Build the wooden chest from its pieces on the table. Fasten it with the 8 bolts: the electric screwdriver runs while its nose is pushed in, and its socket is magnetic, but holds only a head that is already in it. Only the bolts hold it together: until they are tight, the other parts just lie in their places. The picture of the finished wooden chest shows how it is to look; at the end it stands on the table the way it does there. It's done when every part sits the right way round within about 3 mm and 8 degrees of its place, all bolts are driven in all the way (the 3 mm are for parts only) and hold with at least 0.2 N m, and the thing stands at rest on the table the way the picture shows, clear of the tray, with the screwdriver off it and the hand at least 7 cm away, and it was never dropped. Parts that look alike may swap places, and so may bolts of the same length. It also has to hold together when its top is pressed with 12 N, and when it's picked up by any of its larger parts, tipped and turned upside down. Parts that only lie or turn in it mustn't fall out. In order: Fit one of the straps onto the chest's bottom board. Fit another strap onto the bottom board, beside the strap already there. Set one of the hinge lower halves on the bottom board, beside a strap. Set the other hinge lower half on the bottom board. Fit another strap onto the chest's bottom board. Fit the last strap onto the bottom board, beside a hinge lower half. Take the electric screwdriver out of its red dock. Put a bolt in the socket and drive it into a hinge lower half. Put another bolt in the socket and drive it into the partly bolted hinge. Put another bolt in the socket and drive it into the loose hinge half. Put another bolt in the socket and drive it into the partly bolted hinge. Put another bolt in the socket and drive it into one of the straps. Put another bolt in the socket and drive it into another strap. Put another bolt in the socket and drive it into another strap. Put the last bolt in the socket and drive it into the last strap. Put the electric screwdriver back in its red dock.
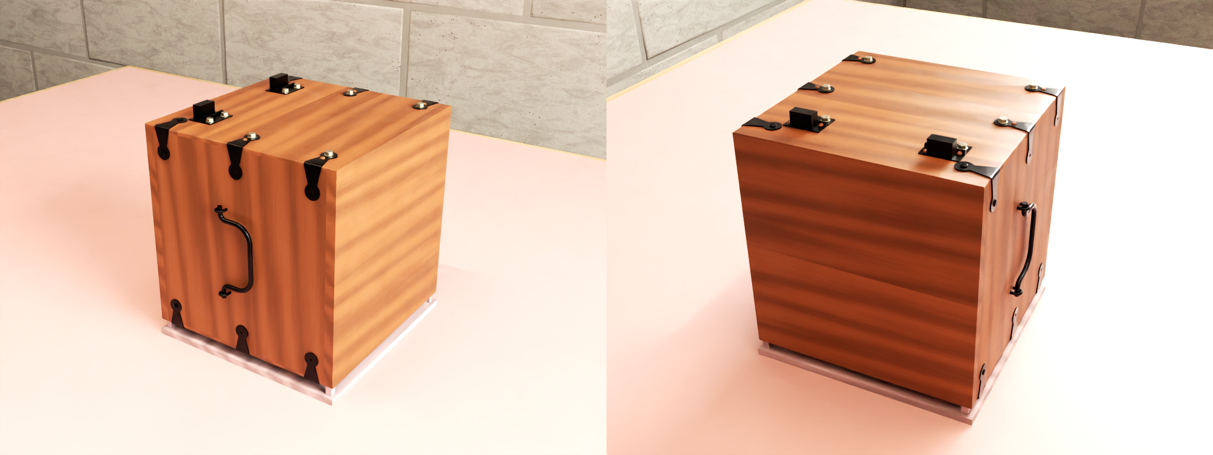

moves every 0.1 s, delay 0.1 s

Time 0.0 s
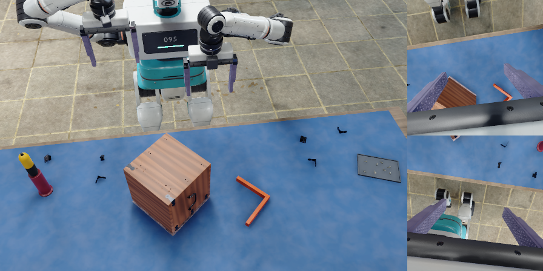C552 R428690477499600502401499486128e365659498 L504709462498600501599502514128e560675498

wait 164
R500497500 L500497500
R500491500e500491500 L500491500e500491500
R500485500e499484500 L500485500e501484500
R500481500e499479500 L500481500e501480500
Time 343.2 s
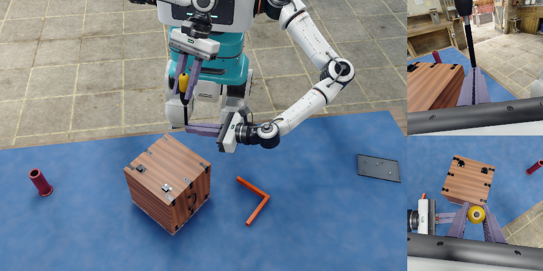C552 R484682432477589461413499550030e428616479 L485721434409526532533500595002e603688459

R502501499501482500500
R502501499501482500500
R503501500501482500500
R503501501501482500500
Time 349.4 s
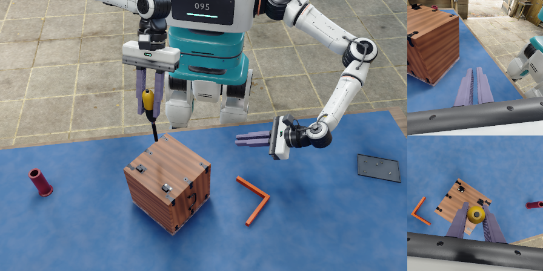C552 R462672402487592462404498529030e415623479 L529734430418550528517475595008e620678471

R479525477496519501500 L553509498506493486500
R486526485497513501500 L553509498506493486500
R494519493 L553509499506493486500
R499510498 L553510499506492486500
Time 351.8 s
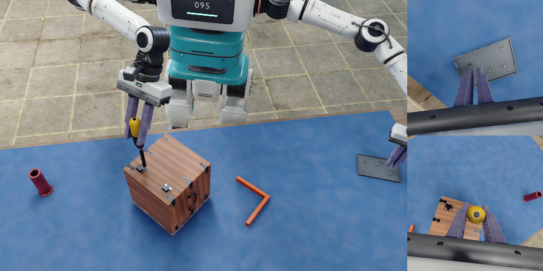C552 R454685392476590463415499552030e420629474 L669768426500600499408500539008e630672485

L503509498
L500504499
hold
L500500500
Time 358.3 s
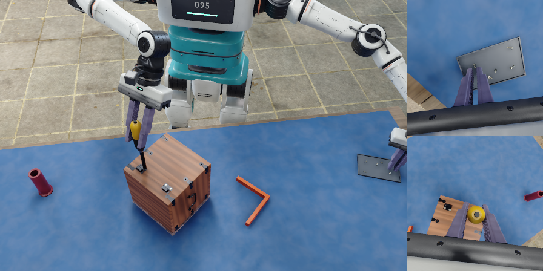C552 R455688393476589463415499552030e419630473 L669771426501600499408501538008e629673483

hold
hold
hold
hold
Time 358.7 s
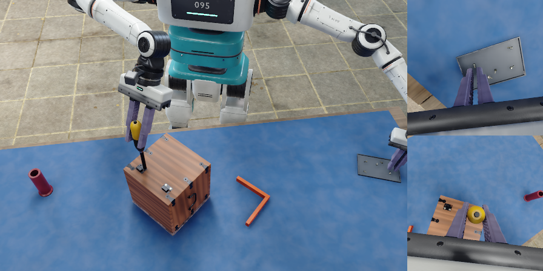C552 R455688393476589463415499552030e419630473 L669771426501600499408501538008e629673483

R500505500
hold
R500506500
R501506500
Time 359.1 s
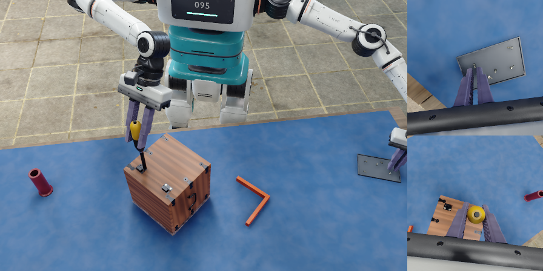C552 R454688393476590463415499552030e419630473 L669771426501600499408501538008e629673483

R501506500
hold
R501506500
hold
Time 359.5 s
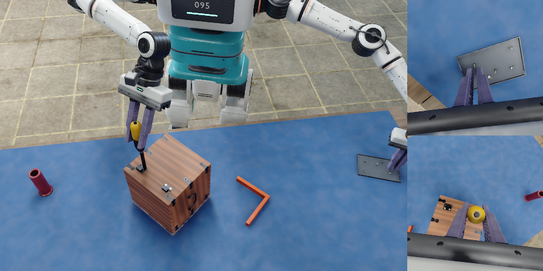C552 R455689393476589463415499552030e419630473 L670771426501600499408501538008e629673483

R501506500
hold
hold
hold
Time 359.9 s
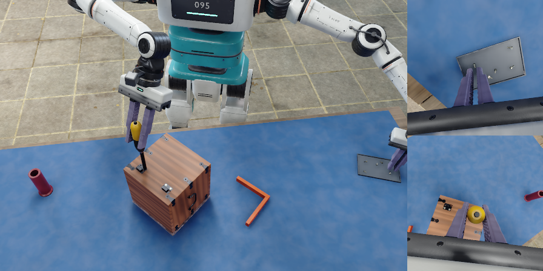C552 R455689393476589463415499552030e419630473 L670771426501600499408501538008e629673483

hold
hold
hold
hold
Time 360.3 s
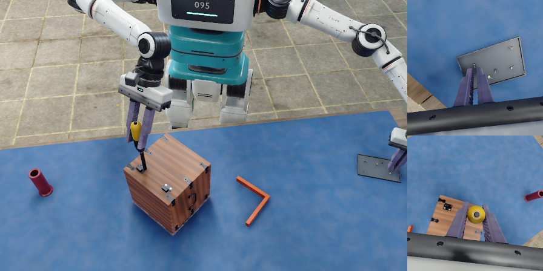C552 R455689393476589463415499552029e419630473 L669771426501600499408501538008e629673483

R500505500
hold
hold
hold
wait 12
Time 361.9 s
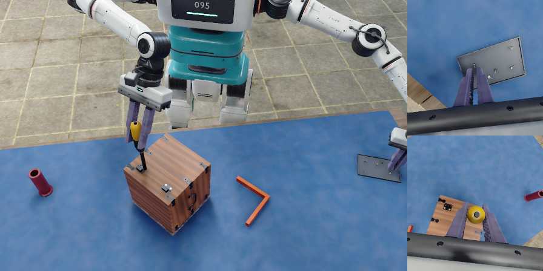C552 R454689392476590463415499552030e419630473 L669771426501600499408501538008e629673483

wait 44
R501503500 L500502500
R501500500 L500504500500501500500
R500492500 L500507499
R500484501 L500508500500501500500
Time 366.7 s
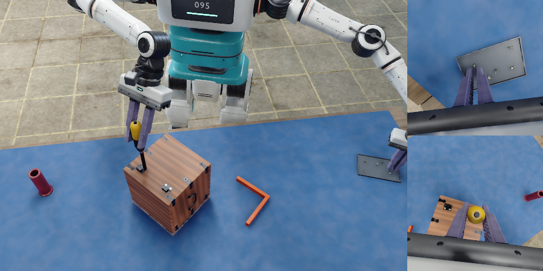C552 R455688392476590463415499552030e419630473 L670772426501600499408501539008e629674483

R506472510500502499500 L500507501
R516468522500503500500 L501505501
R524471531500504501500 L500505500
R528480538500505500500
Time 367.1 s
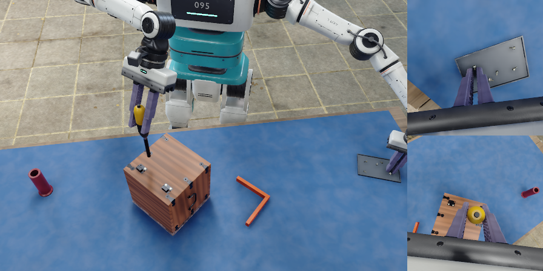C552 R459677399475590463416499555030e421625475 L670775426501600499408501540008e628676482

R529488540500505500500 L500502500
R529494540501506500500e515485507
R530499539501506500500
R531502539501505500500
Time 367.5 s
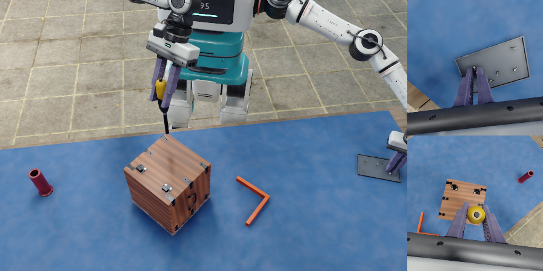C552 R472672416472590466421499562030e425618479 L670775426501600499408501540008e628677482

R526507535501505500500
R520513527500504500500
R513514517500502500500
R507511508
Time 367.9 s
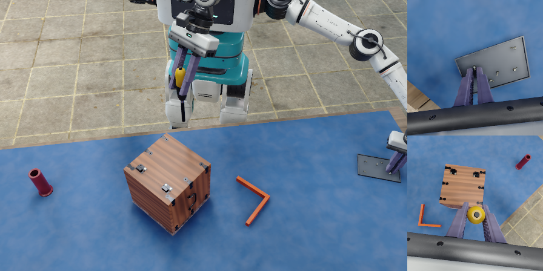C552 R482676430470589467425499566030e432615479 L670775426501600499408501540008e628677482

R503507503501501499500
hold
hold
hold
hold
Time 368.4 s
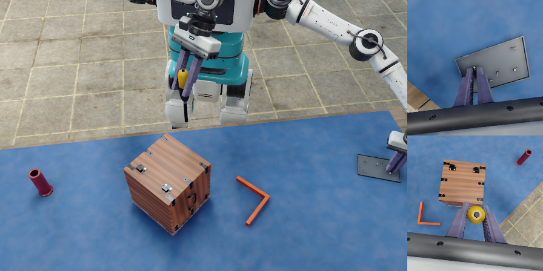C552 R483679432470590468426499567030e432616479 L670775426501600499408501540008e628677482

hold
R501499500500500501500 L500501500500500500491
hold
hold
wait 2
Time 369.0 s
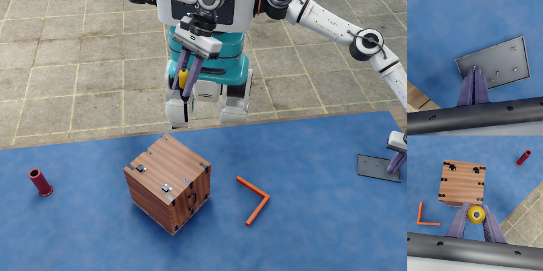C552 R484679432469590468426499567030e433615479 L670775426501600499408502540001e628676482

R500500500
hold
hold
hold
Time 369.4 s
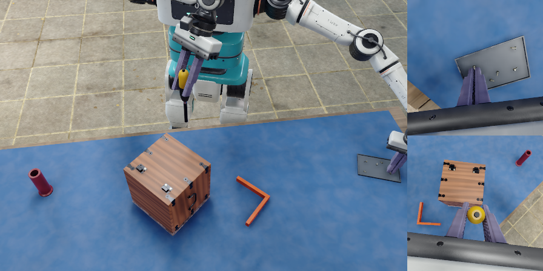C552 R484679432469590468426499567030e433615479 L670775426501600499408502540001e628677482

R500499500
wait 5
L500499500
L499495500
L494486500500502502500
L486477501501504503500
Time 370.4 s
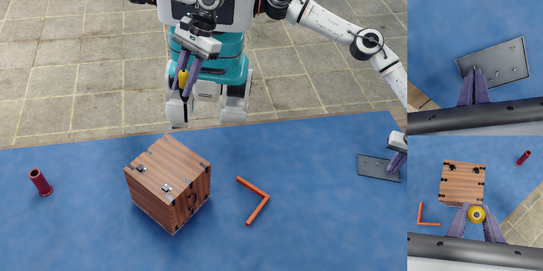C552 R483679431469590468426499567030e433616479 L669774426501600499408501540002e628676482

L473475501502507506500
L459478501503510509500
L451481501503511511500
L449484501502512512500
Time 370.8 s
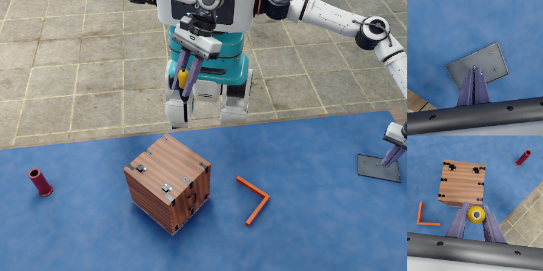C552 R483679432469590468426499567030e433615479 L658764426493600502413493549002e632669489

L449485501502513512500
L449486501502513512500
L449487501501512512500
L448488501500512513500
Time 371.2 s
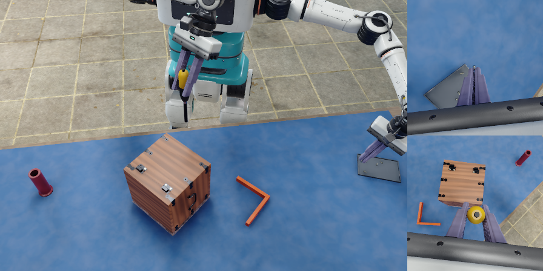C552 R483679431469590468426499567030e433615479 L635757427477597508427478564002e634667491

L449489502500512513500e498497496
L449490501500512513500
L449491500499511513500
L449491500498511513500
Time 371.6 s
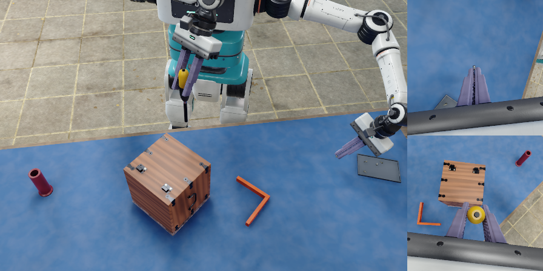C552 R484678431469590468426499567030e433614478 L612752427461591513445466576002e633666490

L449489501498511513500
L448488502498511513500
L448488502497510513500e496501491
L449489501497510513500
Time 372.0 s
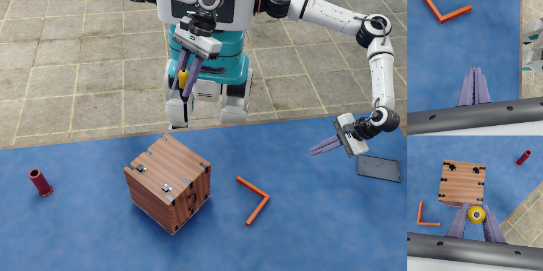C552 R483679432469590468426499567030e433615478 L589747428447583518467460585002e632668487

L449489500496509513500
L448489500496509514500
L449488500495509514500
L451488500495508513500e492505487
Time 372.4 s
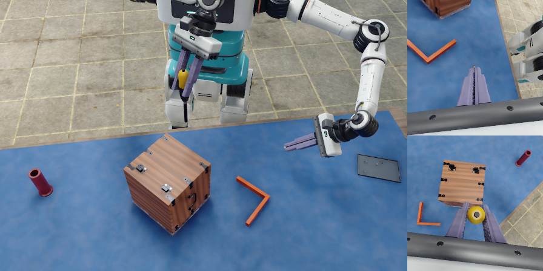C552 R483679431469590468426499567030e433615478 L565741428434572523488460591002e629670482

L451489501495507513500
L450489502495507514500
L449490503494507514500
L449490502494507514500
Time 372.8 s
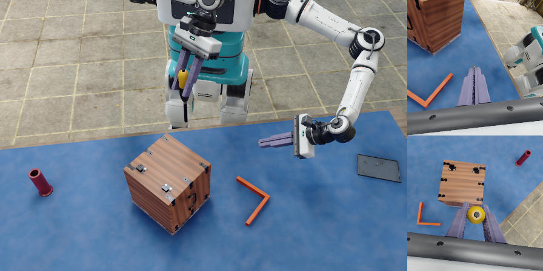C552 R483679431469590468426499567030e433615478 L543736429424559526507467594002e625673476

L450490502494506513500e485510484
L451490502494505513500
L452488502494505513500
L452486503494504513500
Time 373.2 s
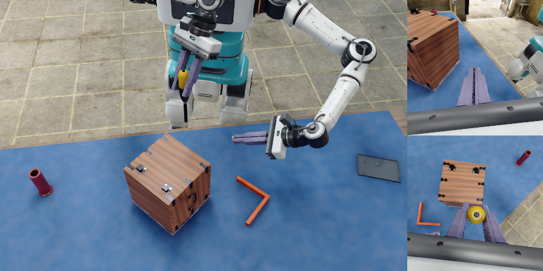C552 R483679431469590468426499567030e433615478 L521731430416545529522479595002e618678469

L452487503493503513500
L452489504494503512500e480514487
L455490505495503510500
L460488505496502508500
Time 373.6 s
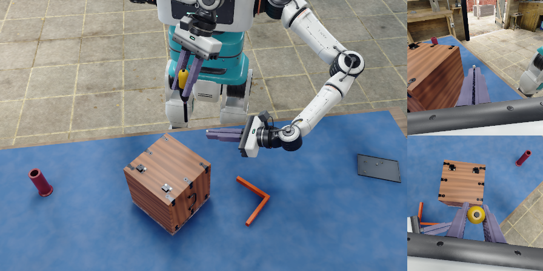C552 R484679432469590468426499567030e433615479 L499726432410531531531494595002e609685463

L472491505
L484494503
L493497502
L496498502
